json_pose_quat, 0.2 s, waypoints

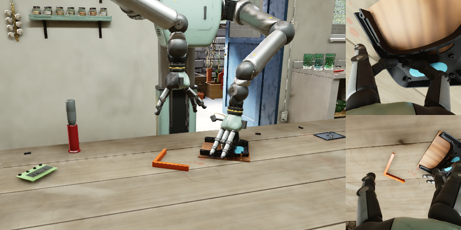R 440 -165 939, 0 0 -100, 0 100 0, 126, tips 0 -76 145, 23 103 129, 0 74 147, -23 103 129. L 521 18 779, 10 -17 -98, -57 80 -19, 21, tips 0 21 129, 23 -86 142, 0 -18 131, -23 -86 142. Base. Camera 1482 -482 1211, -93 27 -26, 28 96 0
{"right": {"position": [0.440, -0.165, 0.939], "rotation": [0.001, 0.000, -1.000, 0.001], "gripper": 0.126, "thumb": [0.000, -0.076, 0.145], "index": [0.023, 0.103, 0.129], "middle": [0.000, 0.074, 0.147], "ring": [-0.023, 0.103, 0.129]}, "left": {"position": [0.521, 0.018, 0.779], "rotation": [0.020, -0.301, 0.949, -0.096], "gripper": 0.021, "thumb": [0.000, 0.021, 0.129], "index": [0.023, -0.086, 0.142], "middle": [0.000, -0.018, 0.131], "ring": [-0.023, -0.086, 0.142]}, "base": [0.000, 0.000, 0.000]}

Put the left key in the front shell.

{"right": {"rotation": [0.002, -0.001, -1.000, 0.002], "thumb": [0.000, -0.075, 0.145]}, "left": {"position": [0.521, 0.016, 0.779], "gripper": 0.007, "thumb": [0.000, 0.017, 0.127], "index": [0.023, -0.090, 0.139], "middle": [0.000, -0.009, 0.126], "ring": [-0.023, -0.090, 0.139]}}
